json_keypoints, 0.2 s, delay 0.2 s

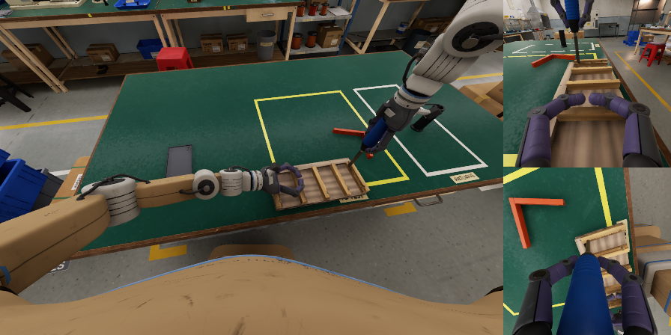R 431 -352 146, 1 1 -100, -98 18 -1, 24, tips 0 -20 146, 0 21 146. L 364 -166 52, 18 -96 -22, -98 -18 0, 4, tips 0 10 130, 0 -10 131. Base. Head 0 57. Camera 96 -1 532, 54 0 -84, 0 -100 0
{"right": {"points": [429.4, -352.9, 265.9, 452.2, -356.0, 146.1, 409.1, -348.3, 145.7], "thumb": [0.0, -19.5, 145.9], "index": [0.0, 20.9, 146.4]}, "left": {"points": [342.5, -50.8, 78.7, 352.3, -167.9, 51.8, 375.4, -163.6, 51.8], "thumb": [0.0, 10.2, 129.8], "index": [0.0, -9.9, 130.7]}, "base": [0.0, 0.0, 0.000], "head": [0.001, 0.996]}

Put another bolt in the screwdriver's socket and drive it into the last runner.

{"right": {"points": [429.4, -353.4, 261.1, 445.0, -355.2, 141.2, 416.3, -350.0, 140.9], "thumb": [0.0, 7.4, 132.9], "index": [0.0, -18.9, 123.5]}, "left": {"points": [342.3, -50.8, 78.8, 352.1, -167.9, 51.9, 375.4, -163.6, 51.9], "thumb": [0.0, 10.3, 129.8], "index": [0.0, -9.7, 130.4]}}
